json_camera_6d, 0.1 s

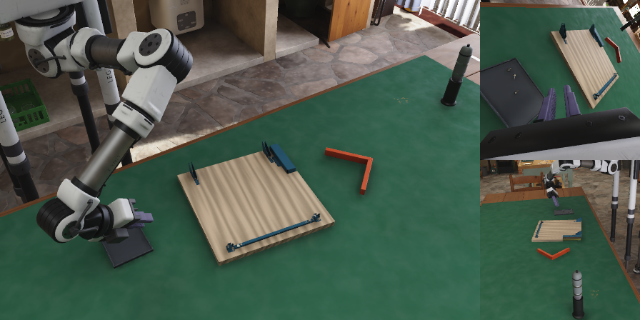R -216 135 1055, 49 11 86, 79 -48 -39, 17. Base. Camera 896, 0 -74 -67
{"arm": {"position": [-0.216, 0.135, 1.055], "rotation": [-0.370, -0.870, 0.327, 0.787, -0.481, -0.388], "gripper": 0.017}, "base": [0.000, 0.000, 0.000]}

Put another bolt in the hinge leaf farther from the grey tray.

{"arm": {"position": [-0.227, 0.134, 1.054], "rotation": [-0.156, -0.974, 0.166, 0.832, -0.220, -0.510], "gripper": 0.017}, "base": [0.000, 0.000, 0.000]}
